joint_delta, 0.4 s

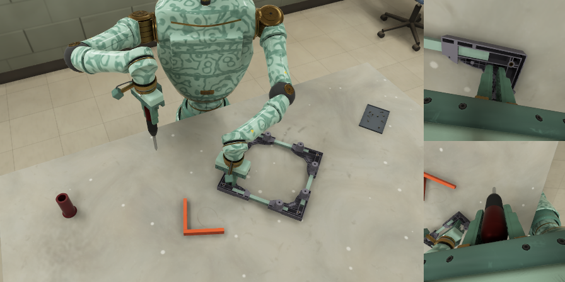R joints 114 39 -78 96 152 -137 -17, 521 -199 282, 0 0 -100, -80 -60 0, 32. L joints 79 7 -68 60 98 -114 -125, 607 59 24, 0 0 -100, -49 -87 0, 8. Torso joints 229. Base. Camera 1340 -66 1086, -66 5 -75, 7 100 0

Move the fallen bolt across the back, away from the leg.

R502500499500502499501468 L496499500497494506495501
